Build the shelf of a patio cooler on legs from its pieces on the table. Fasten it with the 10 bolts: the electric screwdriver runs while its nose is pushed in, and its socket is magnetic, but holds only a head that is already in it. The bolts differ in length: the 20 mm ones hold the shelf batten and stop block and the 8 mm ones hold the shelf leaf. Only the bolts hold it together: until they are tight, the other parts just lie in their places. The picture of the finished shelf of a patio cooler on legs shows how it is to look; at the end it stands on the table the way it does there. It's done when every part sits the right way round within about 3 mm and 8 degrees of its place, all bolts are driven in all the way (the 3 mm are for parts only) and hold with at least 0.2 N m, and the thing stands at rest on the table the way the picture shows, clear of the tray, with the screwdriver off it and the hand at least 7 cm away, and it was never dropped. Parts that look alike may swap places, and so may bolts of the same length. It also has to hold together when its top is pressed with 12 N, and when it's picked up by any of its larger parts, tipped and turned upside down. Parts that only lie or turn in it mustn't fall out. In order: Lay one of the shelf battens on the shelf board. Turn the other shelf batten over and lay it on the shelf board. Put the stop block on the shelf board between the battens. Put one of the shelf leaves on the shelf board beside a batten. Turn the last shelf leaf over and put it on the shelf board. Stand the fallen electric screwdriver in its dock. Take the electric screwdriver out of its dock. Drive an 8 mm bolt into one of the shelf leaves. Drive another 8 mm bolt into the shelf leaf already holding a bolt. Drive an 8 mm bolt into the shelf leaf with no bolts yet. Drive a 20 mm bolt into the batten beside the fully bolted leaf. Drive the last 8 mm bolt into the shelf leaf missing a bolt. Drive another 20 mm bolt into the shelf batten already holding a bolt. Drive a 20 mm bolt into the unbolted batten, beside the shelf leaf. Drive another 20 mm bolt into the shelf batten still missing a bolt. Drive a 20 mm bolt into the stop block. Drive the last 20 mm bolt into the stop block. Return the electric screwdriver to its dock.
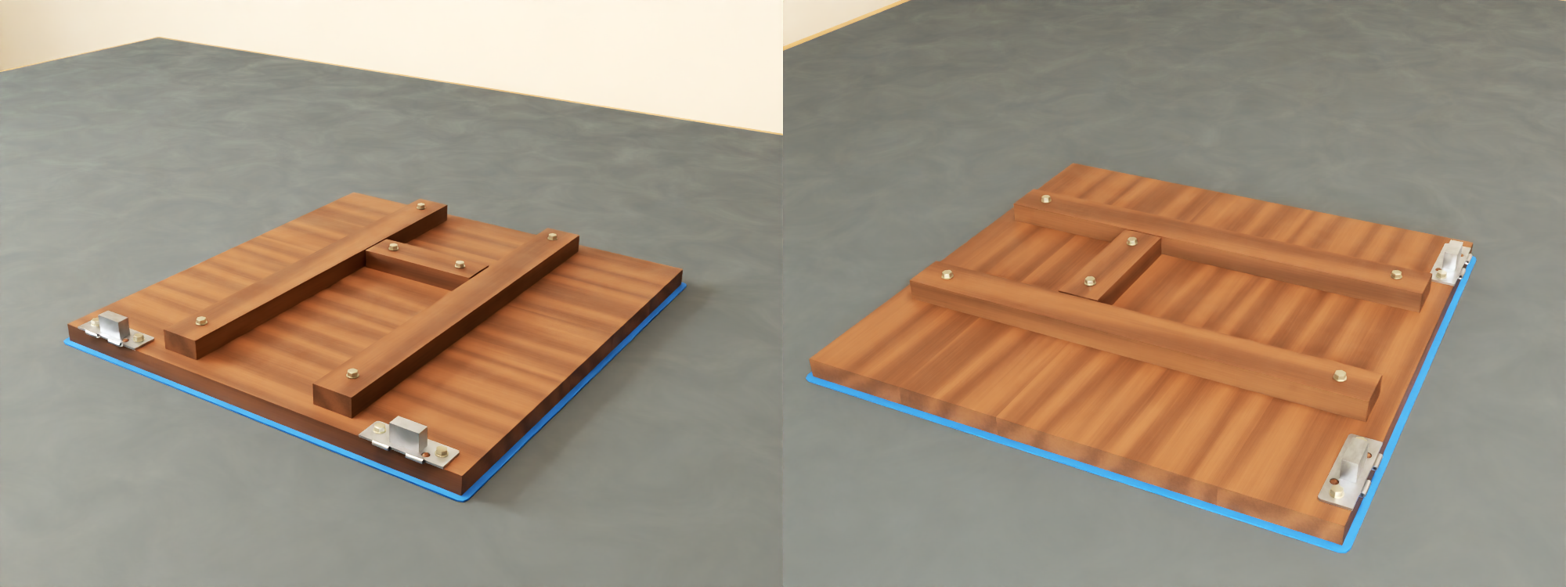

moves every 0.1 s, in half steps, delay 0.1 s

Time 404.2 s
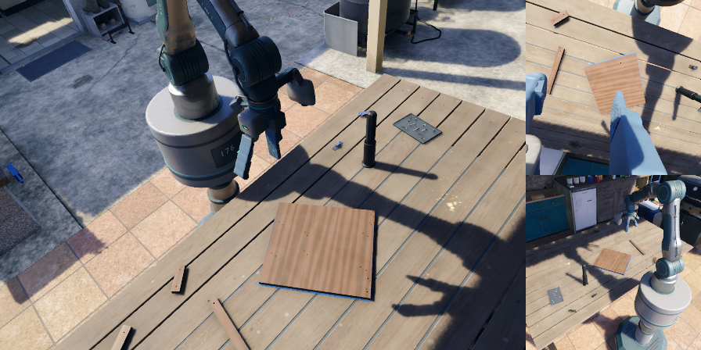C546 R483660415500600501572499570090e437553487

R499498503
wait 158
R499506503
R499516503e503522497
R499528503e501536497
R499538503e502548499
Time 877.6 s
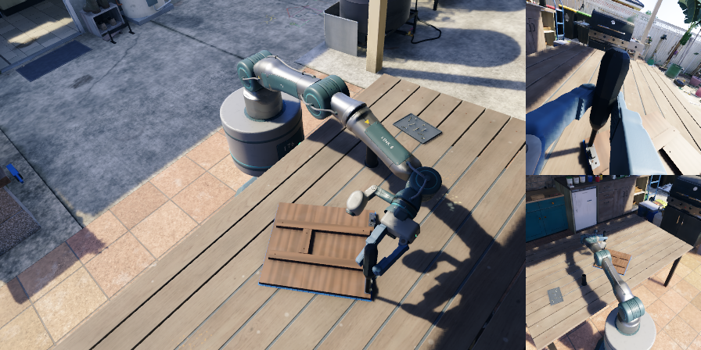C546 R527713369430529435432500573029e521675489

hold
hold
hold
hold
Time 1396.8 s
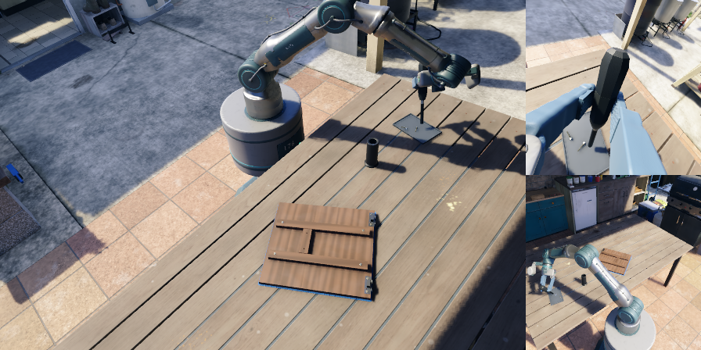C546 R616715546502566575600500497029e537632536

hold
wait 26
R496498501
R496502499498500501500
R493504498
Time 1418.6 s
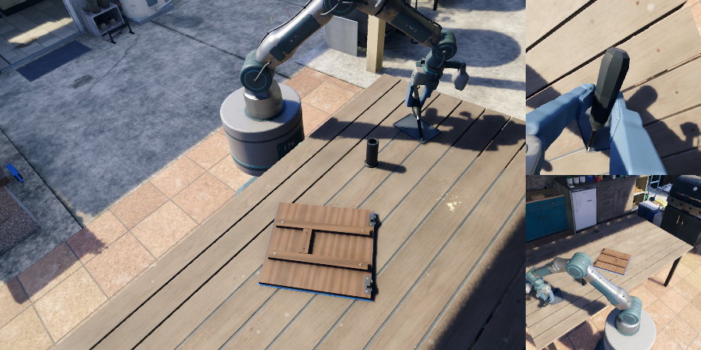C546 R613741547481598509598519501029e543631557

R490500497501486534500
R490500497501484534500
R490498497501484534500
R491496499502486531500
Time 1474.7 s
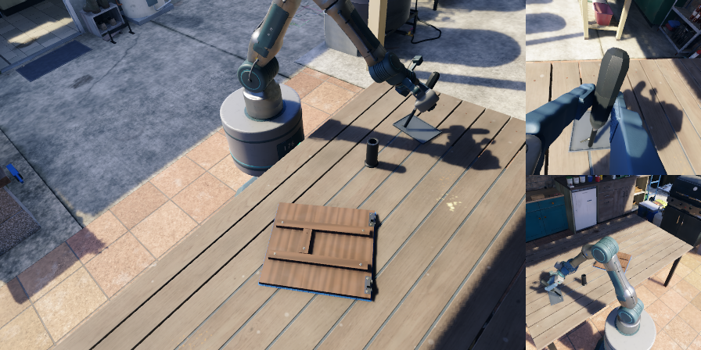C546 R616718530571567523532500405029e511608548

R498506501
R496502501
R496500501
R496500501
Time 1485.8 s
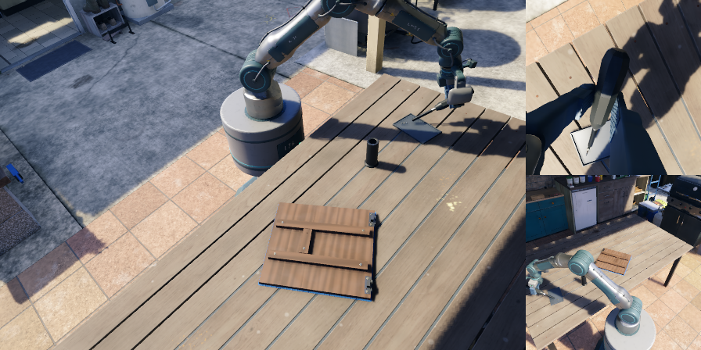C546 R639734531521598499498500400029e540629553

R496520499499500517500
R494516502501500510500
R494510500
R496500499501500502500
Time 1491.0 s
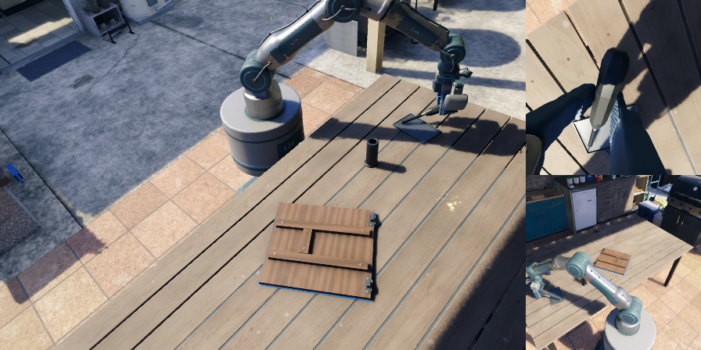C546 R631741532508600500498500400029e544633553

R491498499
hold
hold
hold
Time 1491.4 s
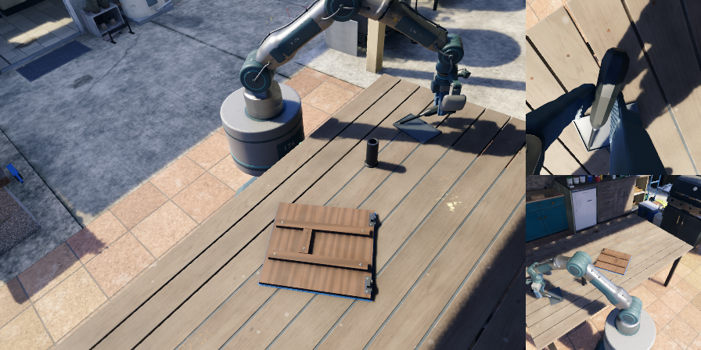C546 R630741531508600500498500400029e543632553

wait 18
R496498501502498499500
R495500504515494499500
R496502506529488499500
R496502506537486498500
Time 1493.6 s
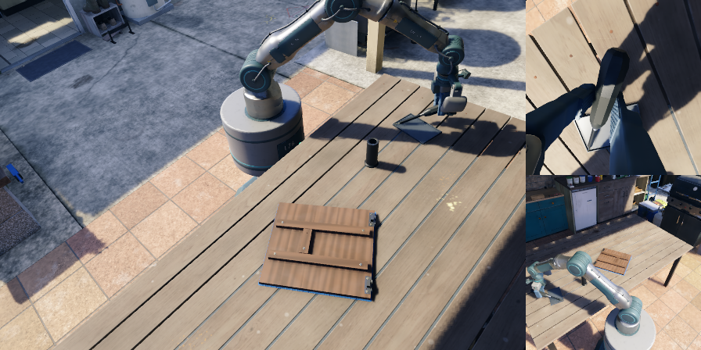C546 R630741532508600506501506400029e543632552

R496502506538486500500
R496500508535484499500
R496500508535484499500
R496498508537484498500
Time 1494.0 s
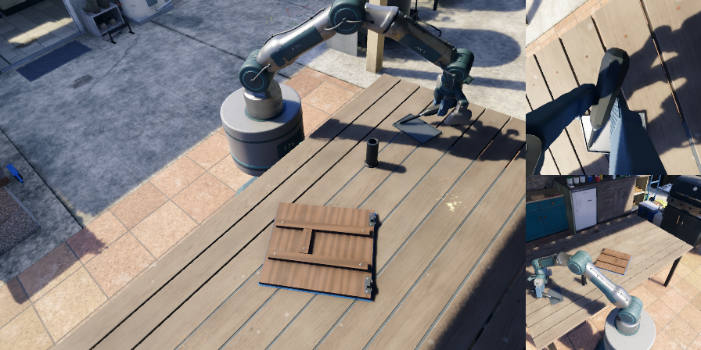C546 R630742534506594532511532406029e545638544

R496498506537486498500
R496498506537486498500
R496498508537484498500
R497498510537484498500
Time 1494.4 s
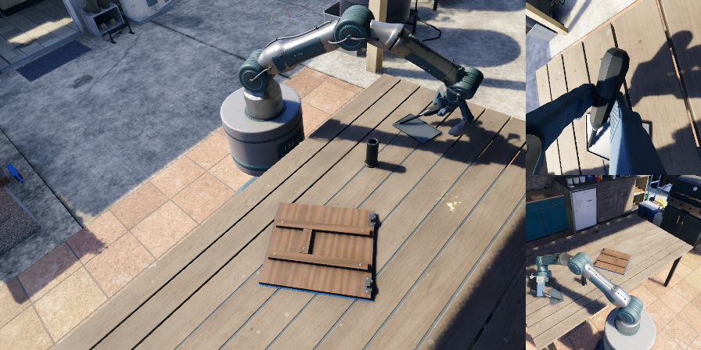C546 R630742535502583556520555419029e548648536

R497496510537486498500
R497496510537486498500
R496496506534488499500
R495496504521492499500
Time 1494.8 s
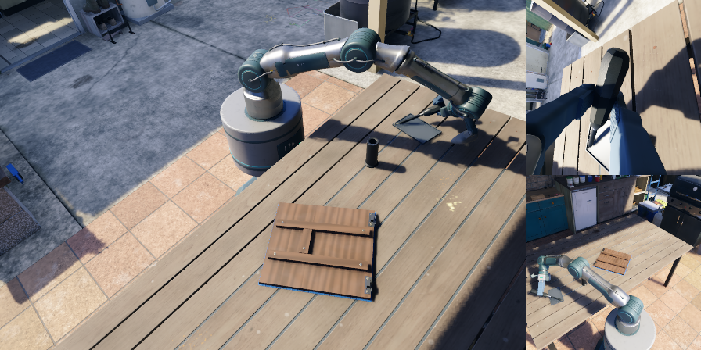C546 R630742536495566575528573438029e553664529

hold
hold
hold
hold
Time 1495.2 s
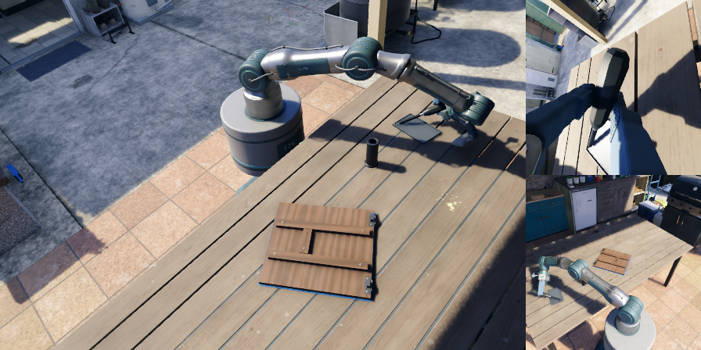C546 R630742537494561579530577443029e554670527

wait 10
R496498499493502498500
R494498496478508499500
R494498494466512499500
R496498493462514500500
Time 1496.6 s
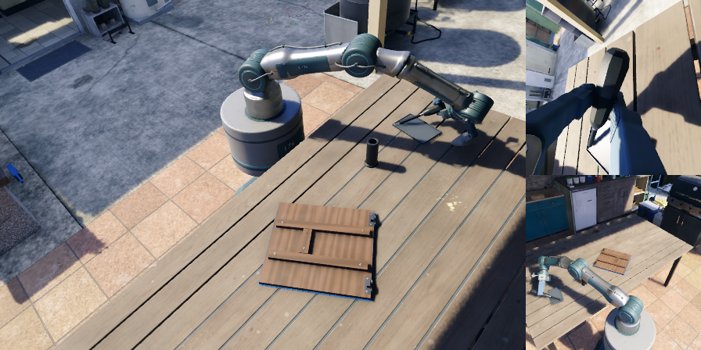C546 R630742536496565575528573438029e553665528

R496498493463514502500
R495498491465514501500
R495496491464512500500
R495496491463512502500
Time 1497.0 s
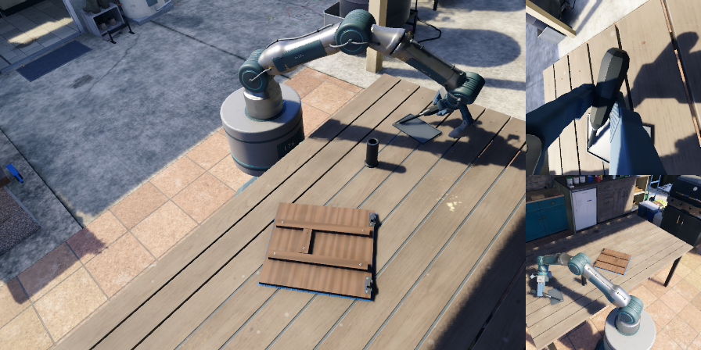C546 R630742535503583556519555419029e549649535

R495494491463512502500
R495494491463512502500
R493494492462514500500
R494494494463514502500
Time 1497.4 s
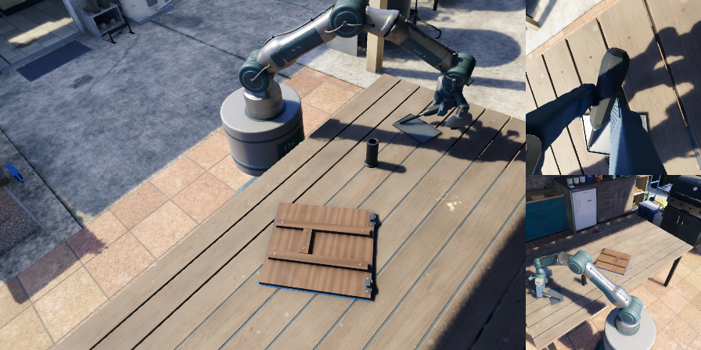C546 R630742533507594533510532406029e545639543

R494492494465512501500
R493492492465512501500
R494492494470510500500
hold
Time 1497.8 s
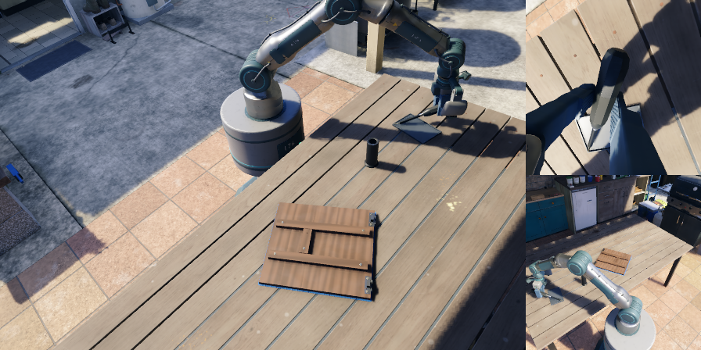C546 R630741532508599507500507400029e543632551

hold
hold
R496496499498500501500
hold
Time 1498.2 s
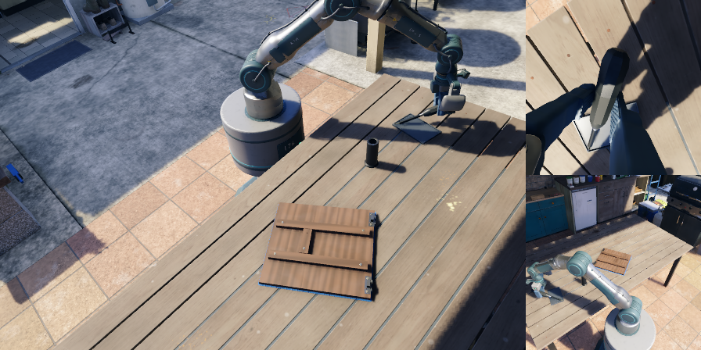C546 R630741531508600500498500400029e542631553

hold
hold
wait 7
R494498500503498501500
R494500502515494501500
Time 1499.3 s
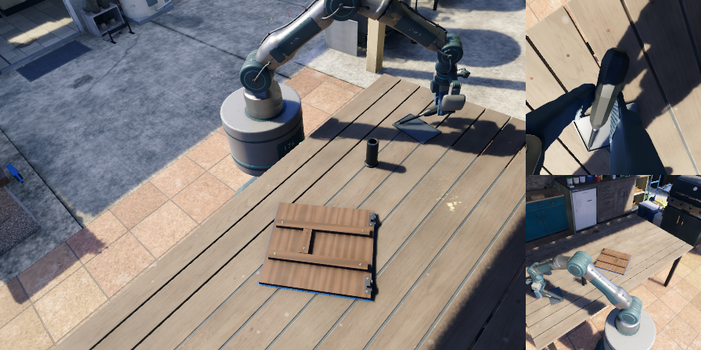C546 R630741531508600499498500400029e542631553

R495502504528488501500
R495500504535484499500
R496500506535484499500
R496500508535484499500
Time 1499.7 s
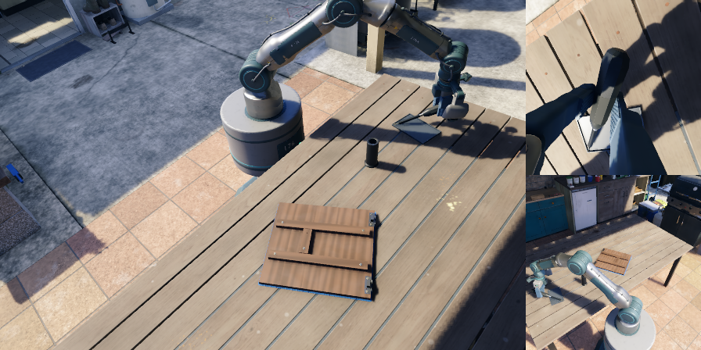C546 R630742532507598519506519402029e544634548

R497500510536484500500
R496498508537486498500
R496498508537486498500
R496498508537486498500
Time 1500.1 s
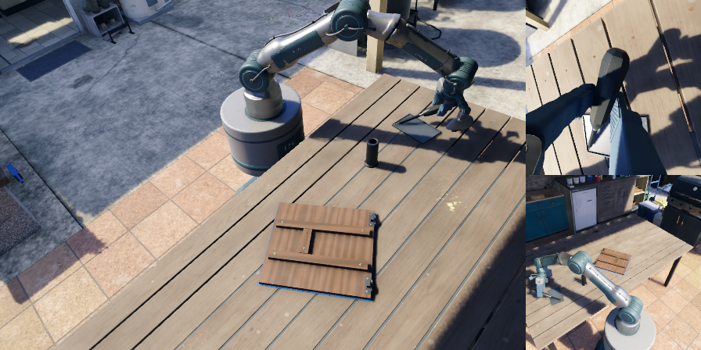C546 R630742534505590544515543411029e546642540

R497498510536484500500
R496496508537484498500
R496496508537486498500
R496496508537486498500
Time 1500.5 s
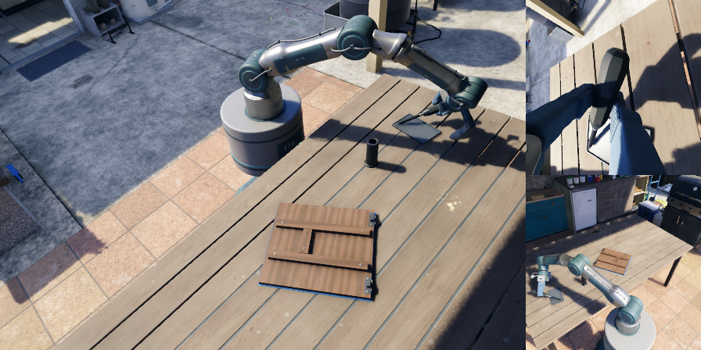C546 R630742536499575566525564427029e550654533

R496496508534486499500
R496496506523492499500
hold
hold
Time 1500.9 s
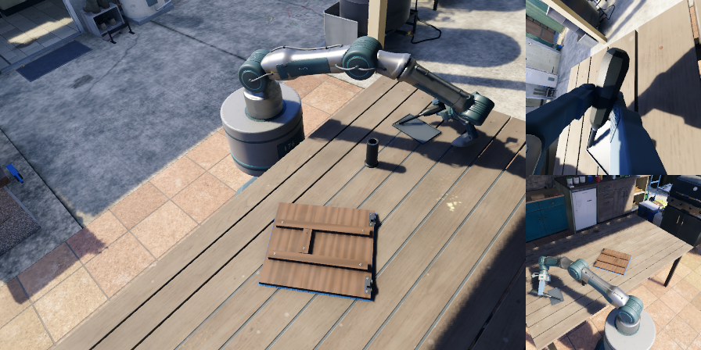C546 R630742537494561579530577444029e554669527

hold
hold
hold
hold
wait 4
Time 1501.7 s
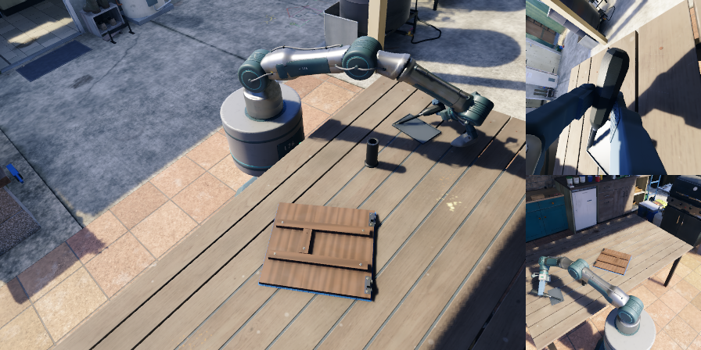C546 R630742537494561579529577443029e554669527

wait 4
R497496499491502499500
R496498495478508499500
R494496494468512498500
R496496493464512500500
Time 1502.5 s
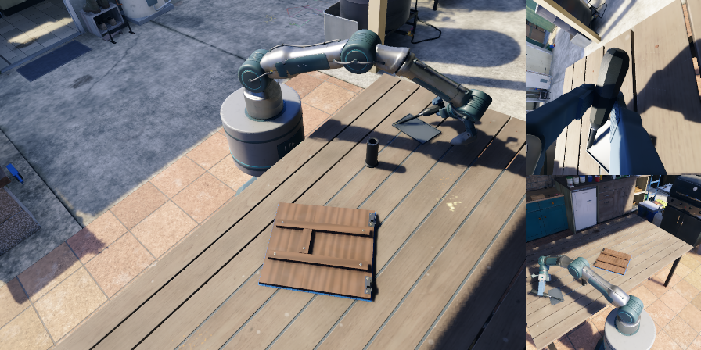C546 R630742536497568573527571435029e553664528

R496498493464512500500
R496498493465514501500
R495496491464514500500
R496496493464512500500
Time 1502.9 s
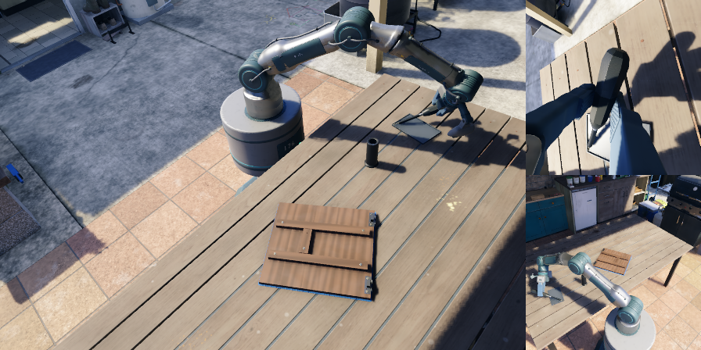C546 R630742535504584553519552417029e548649535

R495496491463512502500
R496496493463512502500
R496494493465514501500
R494492494465514501500
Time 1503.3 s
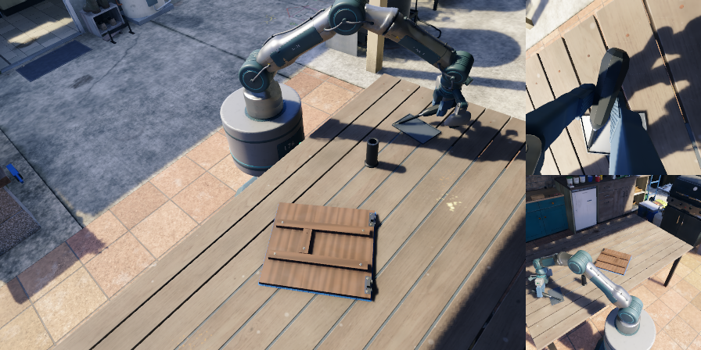C546 R630742533507595529509528405029e545638543

R494492494465512501500
R494492494463512502500
R496494495471510501500
R495494497
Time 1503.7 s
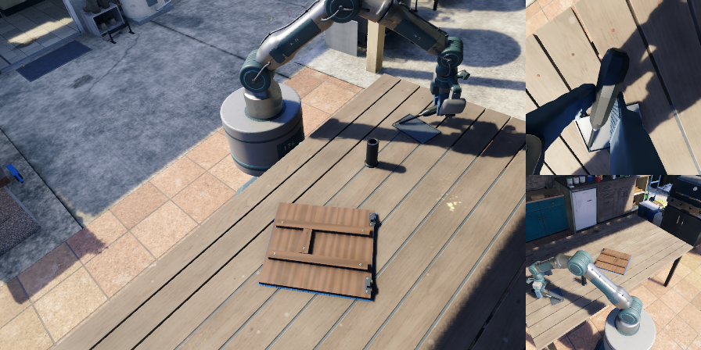C546 R629741532508600503499504400029e542632551

R495496497496500499500
hold
hold
hold
hold
